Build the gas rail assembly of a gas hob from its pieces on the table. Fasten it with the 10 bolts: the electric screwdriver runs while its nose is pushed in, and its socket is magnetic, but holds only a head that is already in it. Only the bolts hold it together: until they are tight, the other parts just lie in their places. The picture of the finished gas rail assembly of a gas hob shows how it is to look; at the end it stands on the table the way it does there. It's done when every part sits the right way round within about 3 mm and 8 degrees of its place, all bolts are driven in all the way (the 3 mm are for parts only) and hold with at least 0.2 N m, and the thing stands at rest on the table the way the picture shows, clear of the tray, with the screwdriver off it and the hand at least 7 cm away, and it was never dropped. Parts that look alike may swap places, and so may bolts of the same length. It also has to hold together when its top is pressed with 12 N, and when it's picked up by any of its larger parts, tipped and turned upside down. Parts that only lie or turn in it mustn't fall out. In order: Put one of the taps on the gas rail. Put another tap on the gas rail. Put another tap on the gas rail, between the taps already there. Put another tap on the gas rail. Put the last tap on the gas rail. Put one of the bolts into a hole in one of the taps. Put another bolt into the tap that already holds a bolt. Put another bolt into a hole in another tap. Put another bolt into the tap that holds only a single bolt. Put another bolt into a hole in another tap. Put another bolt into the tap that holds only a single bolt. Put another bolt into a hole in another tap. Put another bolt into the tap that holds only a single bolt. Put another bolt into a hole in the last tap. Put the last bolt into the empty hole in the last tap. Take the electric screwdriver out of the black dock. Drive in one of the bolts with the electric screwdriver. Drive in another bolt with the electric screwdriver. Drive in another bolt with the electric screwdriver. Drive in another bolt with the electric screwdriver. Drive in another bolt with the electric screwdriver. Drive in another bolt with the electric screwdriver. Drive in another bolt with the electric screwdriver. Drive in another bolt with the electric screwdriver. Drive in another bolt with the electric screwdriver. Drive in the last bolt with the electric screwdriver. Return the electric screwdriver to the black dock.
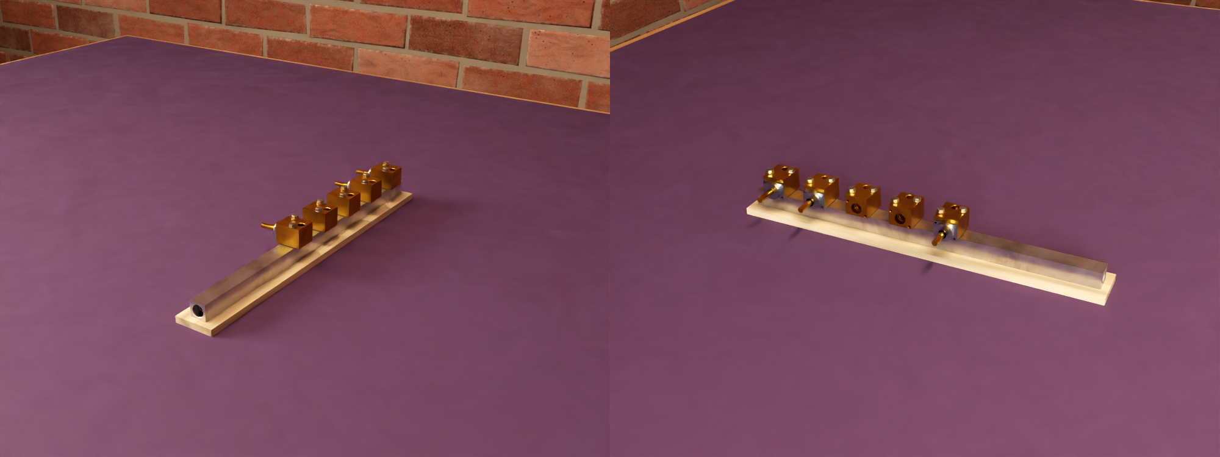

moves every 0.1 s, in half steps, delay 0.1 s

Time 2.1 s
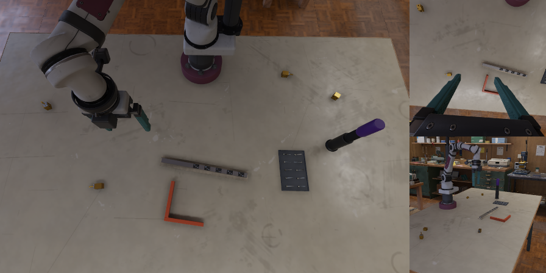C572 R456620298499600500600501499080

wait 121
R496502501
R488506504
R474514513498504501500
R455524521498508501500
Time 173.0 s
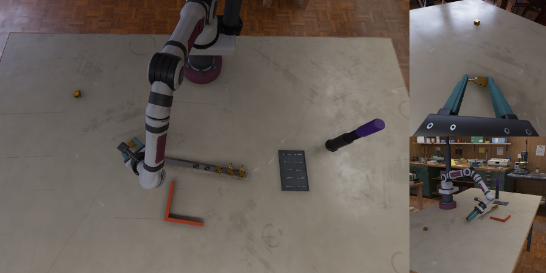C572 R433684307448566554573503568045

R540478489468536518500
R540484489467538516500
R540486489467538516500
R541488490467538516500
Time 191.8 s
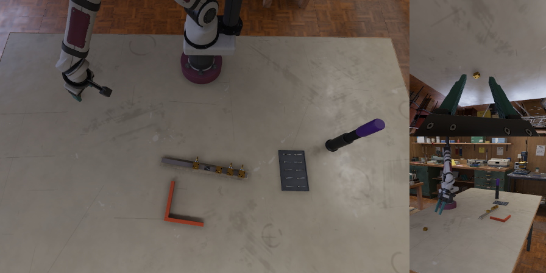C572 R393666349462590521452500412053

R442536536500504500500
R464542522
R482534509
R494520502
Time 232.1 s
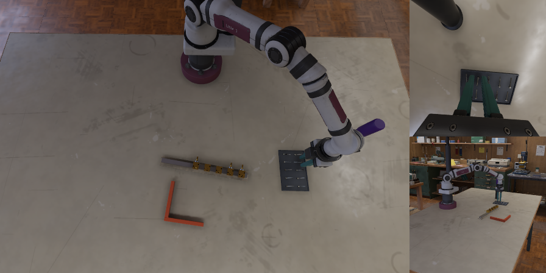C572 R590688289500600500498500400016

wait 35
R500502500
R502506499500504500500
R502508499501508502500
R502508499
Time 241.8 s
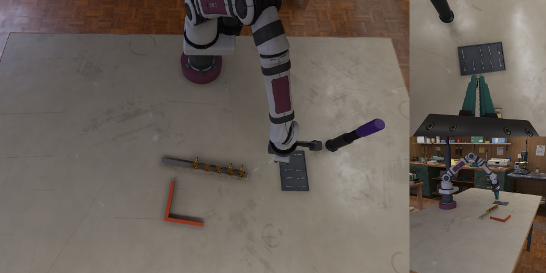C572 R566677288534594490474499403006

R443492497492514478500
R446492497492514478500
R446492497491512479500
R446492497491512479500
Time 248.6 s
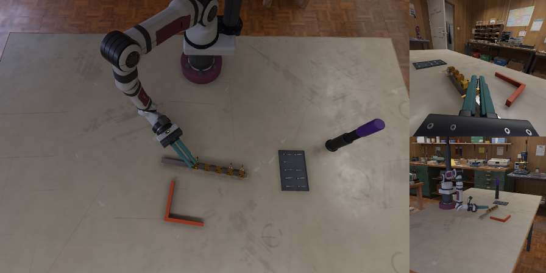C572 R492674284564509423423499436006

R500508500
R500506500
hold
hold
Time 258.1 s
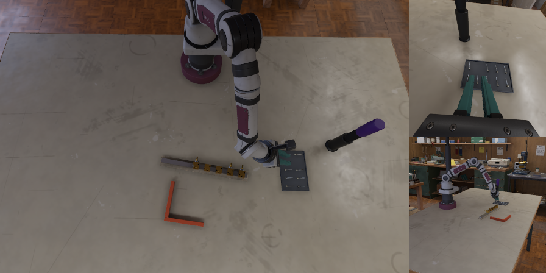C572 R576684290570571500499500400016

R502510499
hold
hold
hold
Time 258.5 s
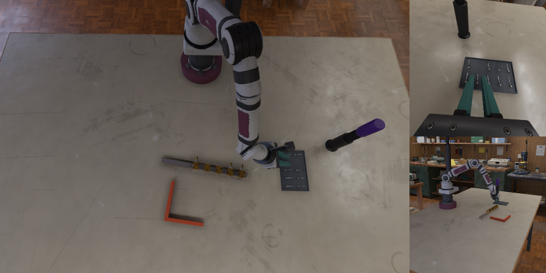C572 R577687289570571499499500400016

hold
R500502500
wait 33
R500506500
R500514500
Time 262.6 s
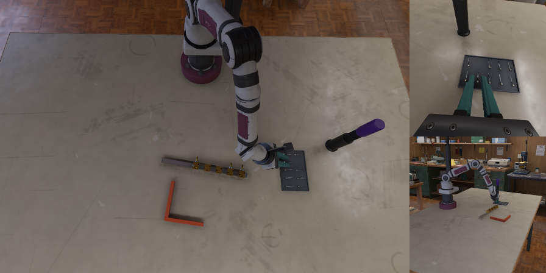C572 R577690289570571499499500400016

hold
R500500500500500500484
hold
hold
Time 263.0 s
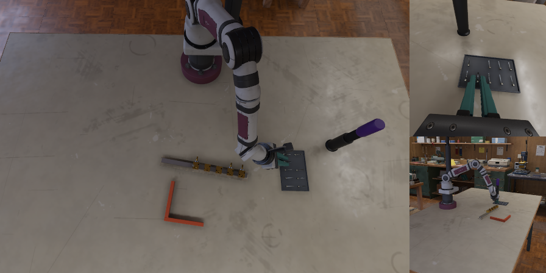C572 R577690289570571499499500400006

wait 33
R500498500
R500494500
R493480501500500503500
R482464499499500506500
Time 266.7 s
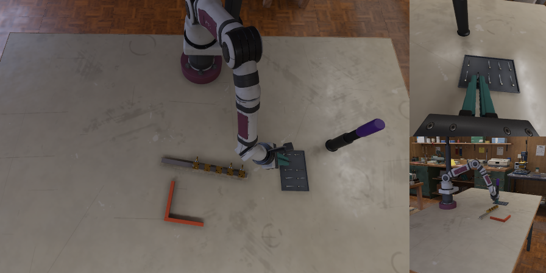C572 R577689289570571499499500400006

R460460499501500517500
R436464500502500534500
R423470497502500544500
R422478496502500547500
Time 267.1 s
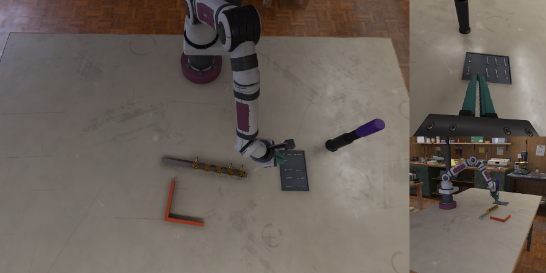C572 R568681289561580499499500400006

R421484494500500548500
R419486496500500548500
R418486494502500550500
R415486494500500551500
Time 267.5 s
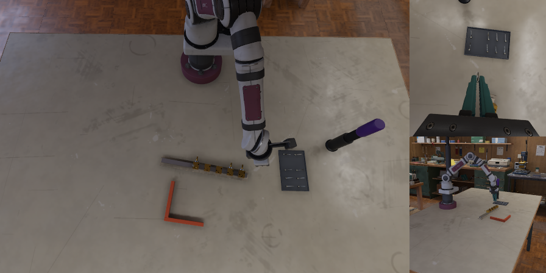C572 R551677289532595500499500400006

R411486495500500554500
R407484493501500556500
R407484493500500557500
R408484494500500557500
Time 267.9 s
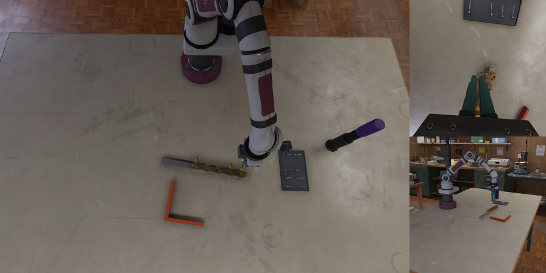C572 R532674287495600501499501400006

R407484496500500557500
R407486496500500557500
R408492494500500554500
R413500493500500548500
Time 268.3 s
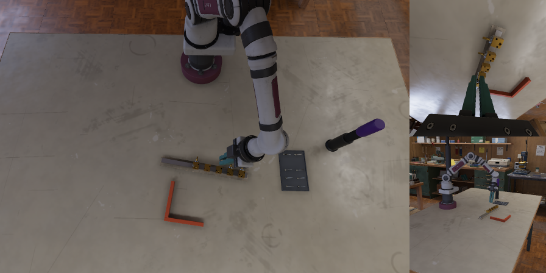C572 R512671287457590501499500400006

R429512495500500536500
R455526498499500521500
R476528499
R490520500
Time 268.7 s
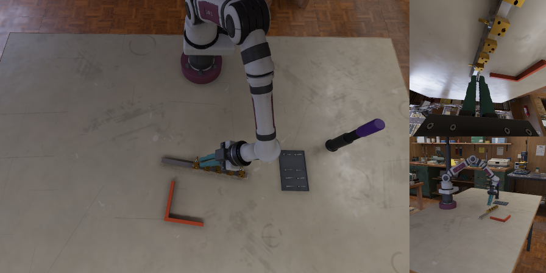C572 R498673286436577501499500400006

hold
hold
R500500500
hold
hold
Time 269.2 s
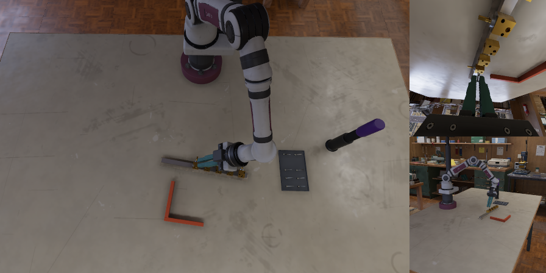C572 R496675286435576501499500400006

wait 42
R500502500
R498506501
R498508501
R500510500
R502510499
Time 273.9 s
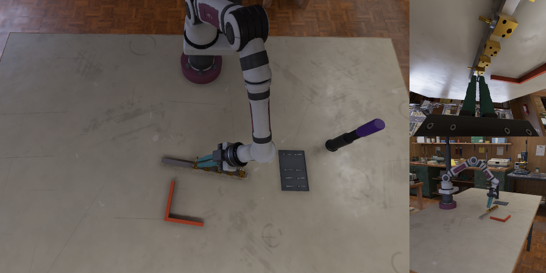C572 R496677286435576501499500400006

hold
R500500500
hold
hold
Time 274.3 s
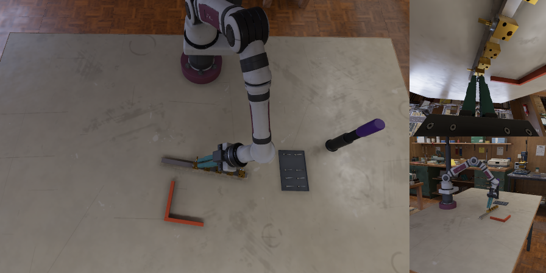C572 R496678286435576501499500400006

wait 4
R500502500
R500510500
R500516500
R500518500
R500514500500500500515
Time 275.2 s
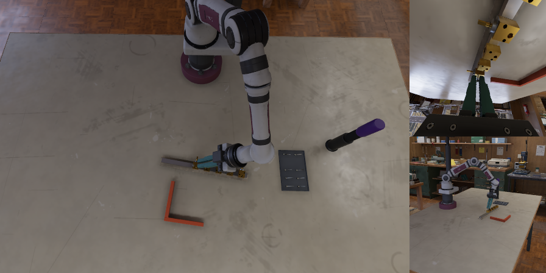C572 R496680286435576501499500400006

R500506500500500500507
R500502500
hold
hold
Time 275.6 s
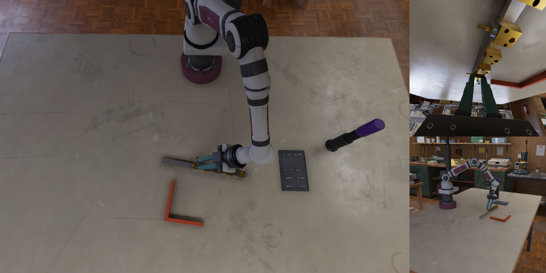C572 R496681286435576501499500400013

hold
hold
hold
hold
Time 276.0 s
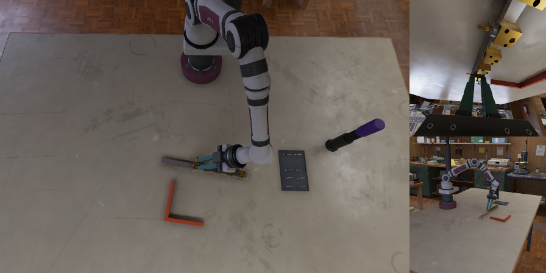C572 R496681286435576501499500400013

hold
hold
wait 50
R500498500
R500494500
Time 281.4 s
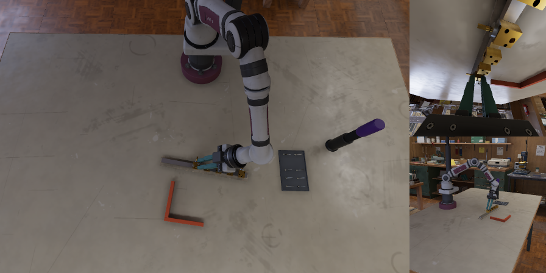C572 R496681286435576501499500400013

R504480499
R514462499500500497500
R542462497502498483500
R572474496502498468503
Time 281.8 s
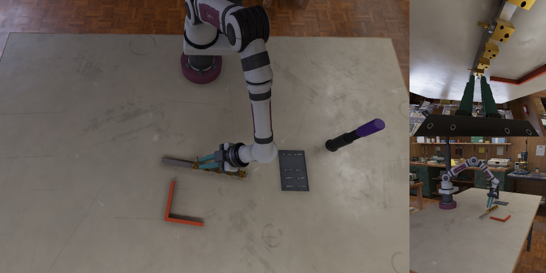C572 R499676286437578501499500400013

R589486495502498458500
R593496497504498451500
R593502497504496448500
R592502496503496446500
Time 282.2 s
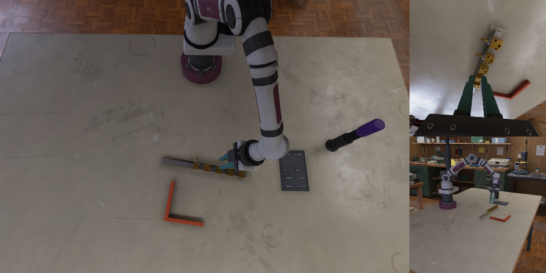C572 R517674285464593502501502400016

R593500494502498445500
R593498494502498445500
R593500494502498445500
R594500496502496445500
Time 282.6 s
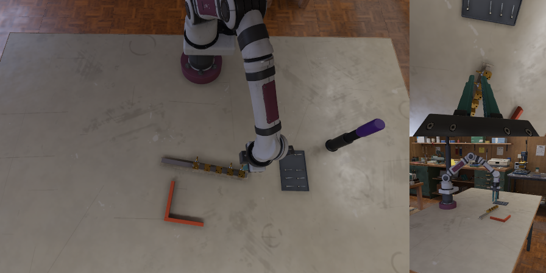C572 R537674284501600503505503400016

R594502496502496445500
R593504494502498445500
R590508494502498445500
R589514495502496445500
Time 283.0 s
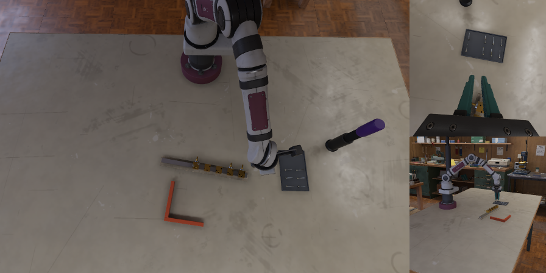C572 R557675283538592505508502400016

R583526495503496449500
R573540495502498455500
R552544497501500469500
R526544497499502483500
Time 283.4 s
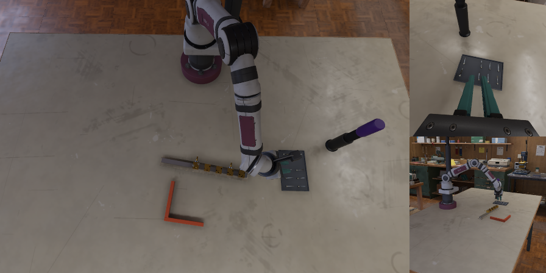C572 R574681283566575508511501401016

R512534498
R503520497499500496500
R500508500
hold
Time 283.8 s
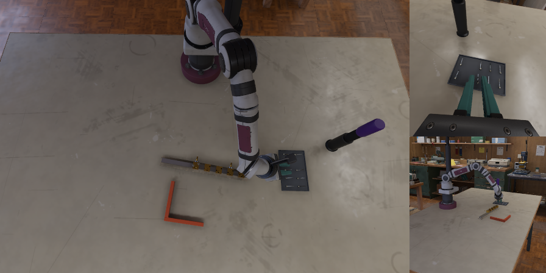C572 R577687282570571508511500401016

R500502500
hold
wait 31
R500502500
R499510498
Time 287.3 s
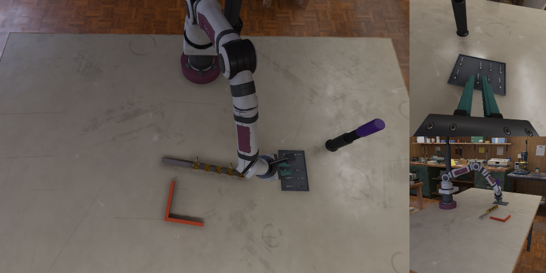C572 R577687282570571507511500401016

R500514497
R500512497
R500506500
hold
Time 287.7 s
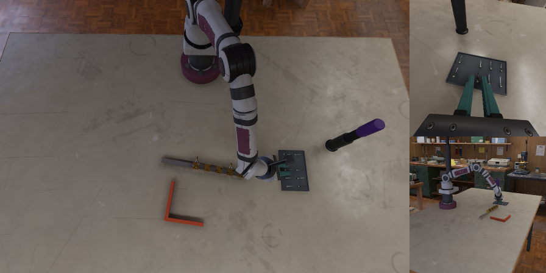C572 R576690282570571508511500401016

R500500500
R500502500500500500484
hold
R500500500
hold
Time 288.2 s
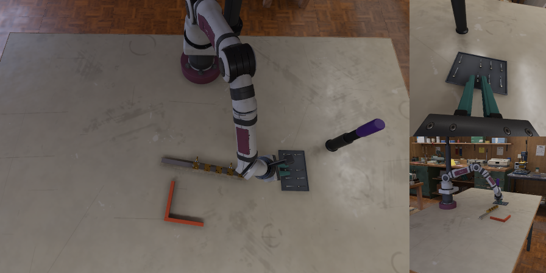C572 R576690282570571508511500401008

hold
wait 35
R500496500
R497488500
R487474500501502504500
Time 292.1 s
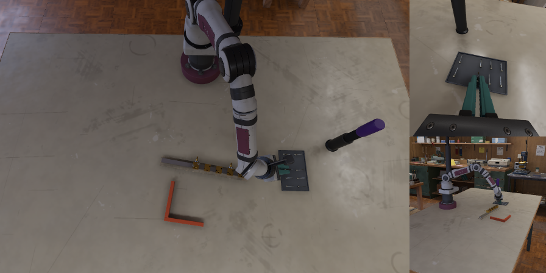C572 R576689282570571507511500401006

R472462500503504513500
R449460500507508528500
R432468501510512541500
R424474502513516548500
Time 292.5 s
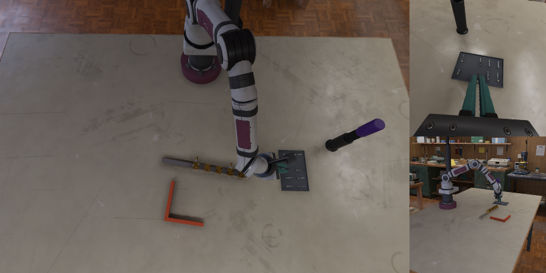C572 R570682282563577506507503400006

R422480502513516551500
R420484500511516552500
R420486500510516551500
R420486500510516551500
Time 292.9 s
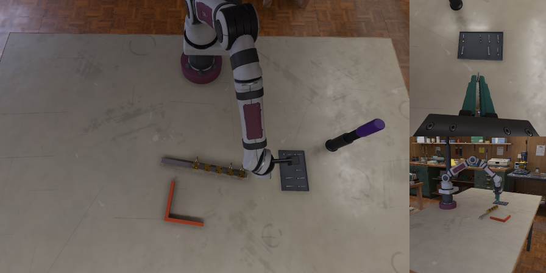C572 R553678282534594508493511401006

R420488500511516552500
R419486498511518552500
R419486498511518552500
R419486498511516552500
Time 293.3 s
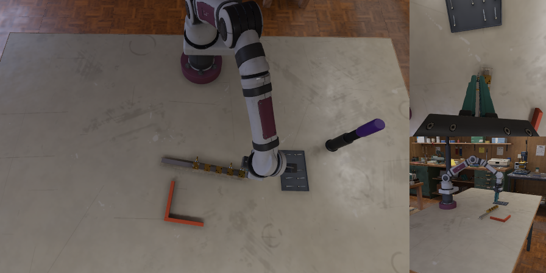C572 R536675282500599514476514404006

R420486500511516552500
R420486500509516552500
R420490500510516551500
R418496500510516548500
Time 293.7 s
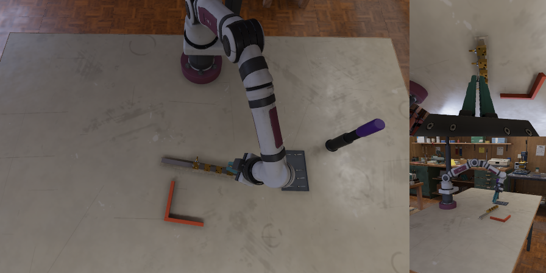C572 R519671282468592523460509409006

R423504500508514542500
R443518500505508529500
R466528499
R484524500501500504500
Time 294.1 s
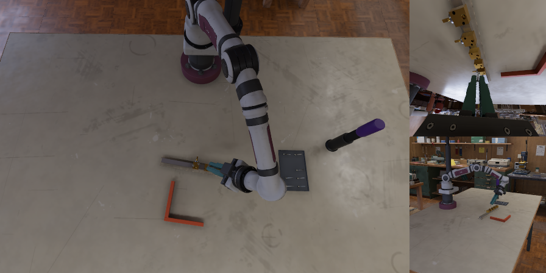C572 R504672282446578533450502414006

R494514499
hold
hold
hold
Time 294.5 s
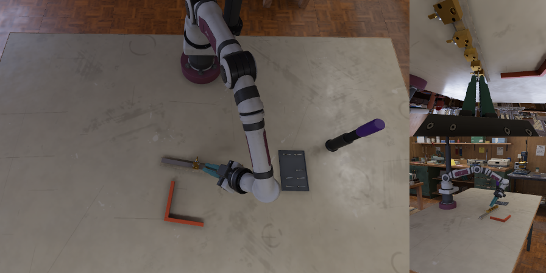C572 R501675282445576533450501414006

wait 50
R500502500
R498506501
R498510501
R500510500
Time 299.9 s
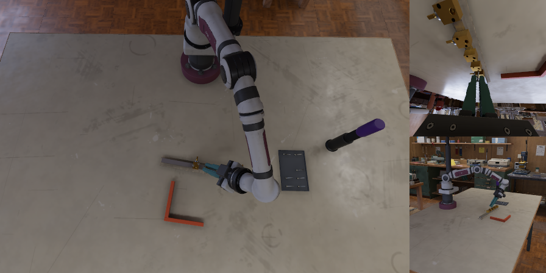C572 R501676283445576533450502414006

R502508499
hold
hold
hold
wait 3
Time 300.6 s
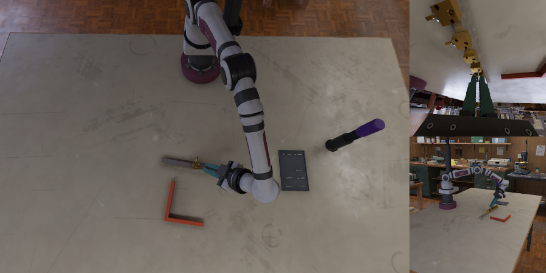C572 R501677283444576534450501414006

hold
hold
R500498500
R498492501
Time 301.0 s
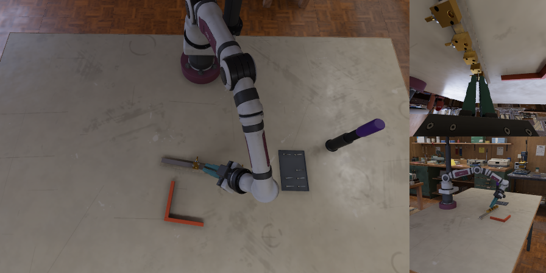C572 R501678283445577533450502414006

R497490500
hold
R500498500
hold
hold
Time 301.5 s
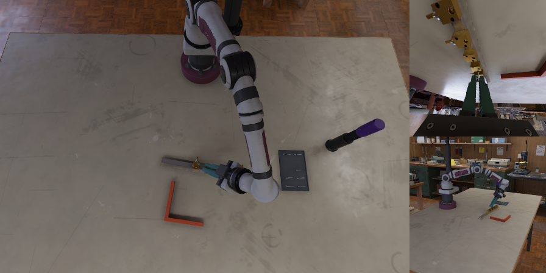C572 R501676283445577533450501414006

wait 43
R502500499
R503502497
R502508499
R500508500
R500506500
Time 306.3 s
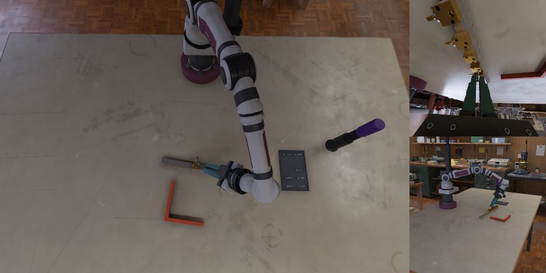C572 R502677282445576533450502414006

hold
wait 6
R500504500
R500500500
R500494500
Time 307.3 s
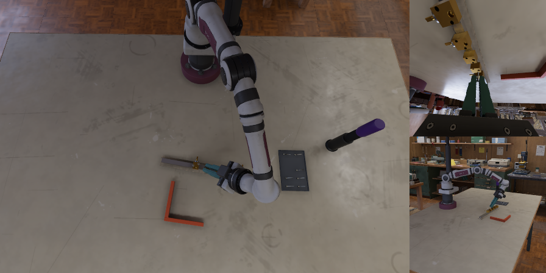C572 R502677282444576533450501414006

hold
hold
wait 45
R501500502
R501504502
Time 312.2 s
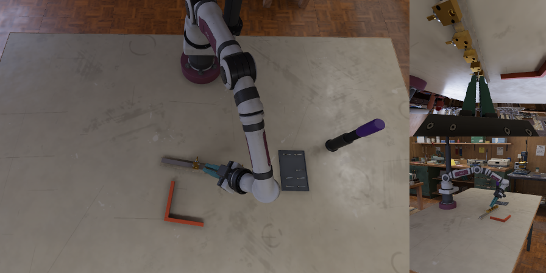C572 R502676282445577533450501414006

R501508502
R500508500
R500504500
hold
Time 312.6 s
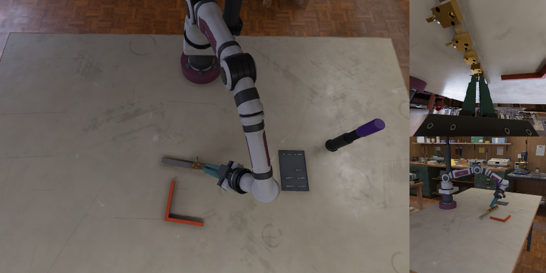C572 R502677283445576533450502414006

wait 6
R500504500
R500508500
R498512501
R498512501500500500514
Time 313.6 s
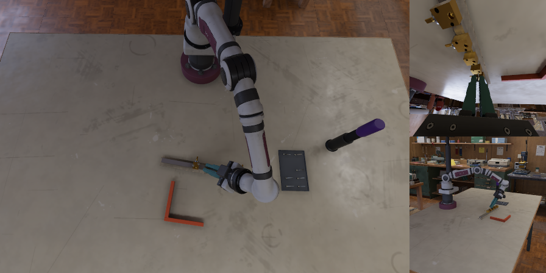C572 R502678283445577533450501414006

R500510500500500500507
hold
hold
hold
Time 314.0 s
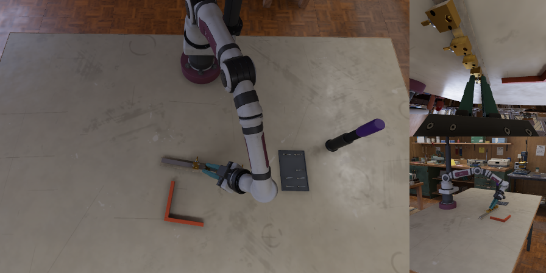C572 R502680283445576533450502414013

hold
hold
hold
hold
